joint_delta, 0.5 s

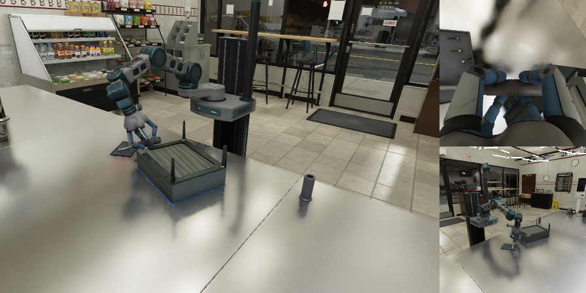R joints 22 -21 61 61 -46 72 -34, 618 45 822, -33 22 -92, 27 95 13, 41, tips 0 -30 155, 30 0 155, 0 30 155, -30 0 155. Torso joints 567. Base. Camera 1423 970 1358, -76 -50 -41, -57 82 5

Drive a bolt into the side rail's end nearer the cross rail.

R675295431615596340420486t500519491i470496484m497471485r532496482 B500500500
